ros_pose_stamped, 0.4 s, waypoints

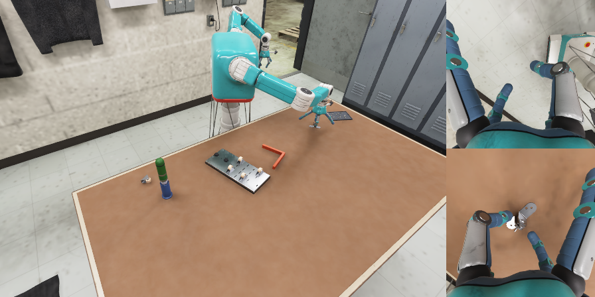R 500 -259 34, 0 -1 -100, -34 -94 1, 37, tips 0 -25 123, 95 0 109, 0 25 123, -96 0 109. L 316 498 91, 2 0 -100, 65 -76 1, 42, tips 0 28 124, 96 0 108, 0 -28 123, -92 0 112. Base. Camera -143 -1484 895, 5 76 -65, 100 -6 0
right_pose: {position: {x: 0.4999, y: -0.2585, z: 0.0344}, orientation: {x: 0.985, y: -0.173, z: 0.003, w: 0.003}}
right_gripper: {position: 0.0369}
right_thumb: {thumb_x: 0.0000, thumb_y: -0.0251, thumb_z: 0.1228}
right_index: {index_x: 0.0952, index_y: 0.0000, index_z: 0.1091}
right_middle: {middle_x: 0.0000, middle_y: 0.0251, middle_z: 0.1226}
right_ring: {ring_x: -0.0958, ring_y: 0.0000, ring_z: 0.1090}
left_pose: {position: {x: 0.3156, y: 0.4975, z: 0.0912}, orientation: {x: 0.937, y: 0.349, z: 0.007, w: 0.004}}
left_gripper: {position: 0.0421}
left_thumb: {thumb_x: 0.0000, thumb_y: 0.0277, thumb_z: 0.1237}
left_index: {index_x: 0.0961, index_y: 0.0000, index_z: 0.1084}
left_middle: {middle_x: 0.0000, middle_y: -0.0278, middle_z: 0.1234}
left_ring: {ring_x: -0.0922, ring_y: 0.0000, ring_z: 0.1121}
base: {forward: 0.0000, left: 0.0000, turn_left: 0.000}

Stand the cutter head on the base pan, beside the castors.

right_pose: {position: {x: 0.5001, y: -0.2585, z: 0.0250}, orientation: {x: 0.985, y: -0.172, z: 0.003, w: 0.003}}
right_gripper: {position: 0.0379}
right_thumb: {thumb_x: 0.0000, thumb_y: -0.0256, thumb_z: 0.1229}
right_index: {index_x: 0.0959, index_y: 0.0000, index_z: 0.1085}
right_middle: {middle_x: 0.0000, middle_y: 0.0259, middle_z: 0.1228}
right_ring: {ring_x: -0.0966, ring_y: 0.0000, ring_z: 0.1084}
left_pose: {position: {x: 0.3157, y: 0.4976, z: 0.0911}, orientation: {x: 0.937, y: 0.349, z: 0.008, w: 0.004}}
left_thumb: {thumb_x: 0.0000, thumb_y: 0.0278, thumb_z: 0.1237}
left_index: {index_x: 0.0962, index_y: 0.0000, index_z: 0.1083}
left_ring: {ring_x: -0.0961, ring_y: 0.0000, ring_z: 0.1081}
base: {forward: 0.0000, left: 0.0000, turn_left: -0.001}
